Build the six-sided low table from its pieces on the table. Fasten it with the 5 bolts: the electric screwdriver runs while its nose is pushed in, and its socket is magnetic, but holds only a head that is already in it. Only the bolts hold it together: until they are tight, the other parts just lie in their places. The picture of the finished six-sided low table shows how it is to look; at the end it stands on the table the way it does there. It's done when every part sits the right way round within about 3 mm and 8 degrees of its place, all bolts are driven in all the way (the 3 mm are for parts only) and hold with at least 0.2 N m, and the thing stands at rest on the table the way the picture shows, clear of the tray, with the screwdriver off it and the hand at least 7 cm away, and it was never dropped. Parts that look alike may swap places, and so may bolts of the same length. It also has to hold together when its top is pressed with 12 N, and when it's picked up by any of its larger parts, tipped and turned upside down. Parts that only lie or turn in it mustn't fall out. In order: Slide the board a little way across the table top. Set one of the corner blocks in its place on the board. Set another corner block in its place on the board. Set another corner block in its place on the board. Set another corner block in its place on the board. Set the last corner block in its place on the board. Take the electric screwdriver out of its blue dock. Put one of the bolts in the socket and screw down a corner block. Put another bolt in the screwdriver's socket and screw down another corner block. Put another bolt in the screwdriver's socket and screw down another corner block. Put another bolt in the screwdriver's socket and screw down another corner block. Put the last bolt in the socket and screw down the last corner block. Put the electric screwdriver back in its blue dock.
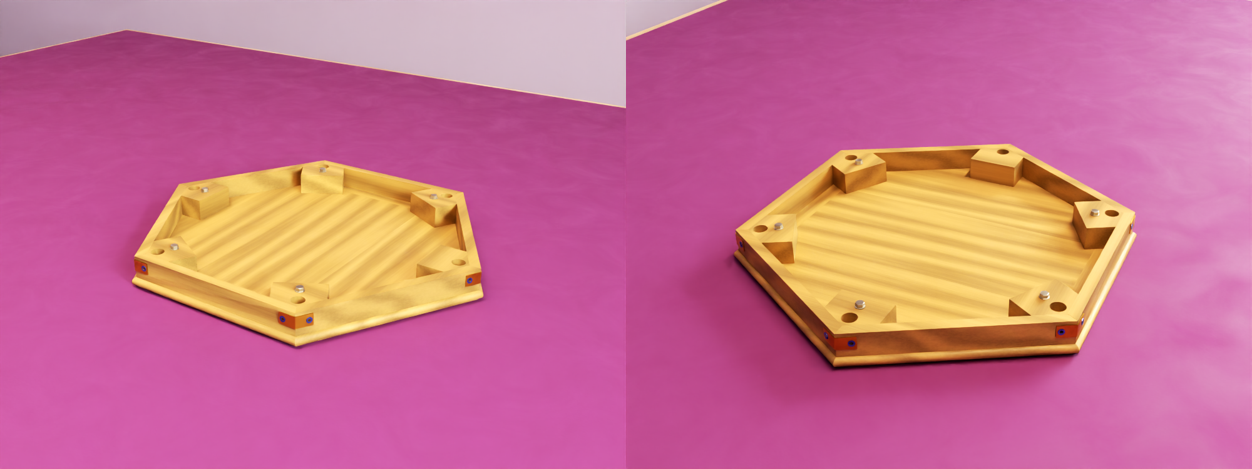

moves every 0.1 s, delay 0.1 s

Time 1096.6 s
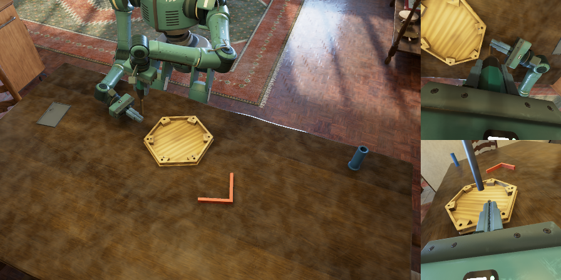C550 R430750487579528445444498418002e393746592 L434711490489599510409486539034e511679498

R501496502
R502493503
R503492503
R503492502
R502494502
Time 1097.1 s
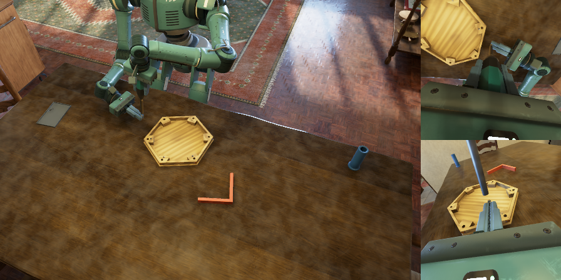C550 R431747488579528445443497418002e393747592 L434711490489599510409486539034e511679498

R501494501
R501495500
R501496499
R501496499
R500495500
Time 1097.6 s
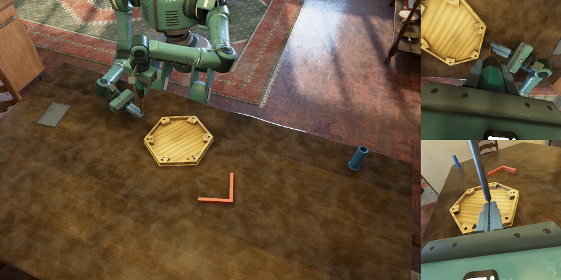C550 R432745489579528445444498418002e393746592 L434711490489599510409486539034e511679498

R500495500
R501495500
R501495500
R501494499
R501494499
